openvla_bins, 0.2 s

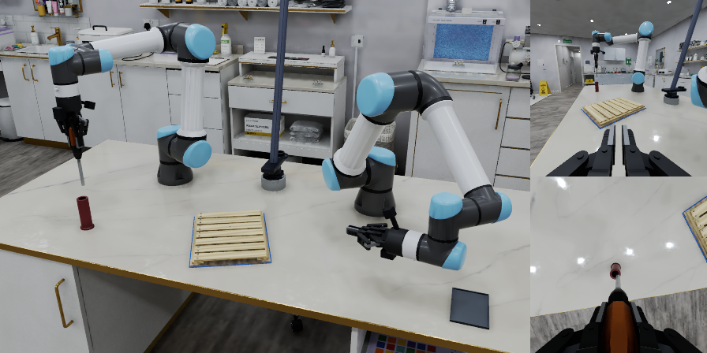R -623 -120 1702, 2 93 38, 87 18 -47, 30. L 258 155 1474, -82 -17 55, 57 -34 74, 8. Camera 905, -2 -91 -41

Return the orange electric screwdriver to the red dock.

122 134 129 129 131 130 64 128 128 128 128 128 128 25
